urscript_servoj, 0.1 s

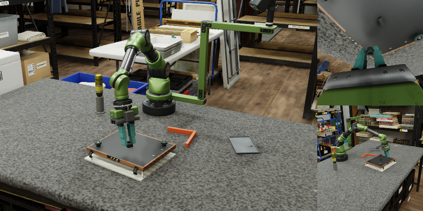R joints -5 45 10 69 -13 66 -68, 553 149 105, 14 22 -97, -86 50 -1, 24. Camera 1615 794 731, -84 -41 -36, -44 90 1
servoj([-0.0897, 0.7919, 0.1756, 1.2004, -0.2345, 1.1515, -1.1946])
rq_move(190)

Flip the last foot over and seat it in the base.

servoj([-0.1196, 0.8347, 0.2134, 1.1556, -0.1782, 1.0727, -1.1457])
rq_move(255)
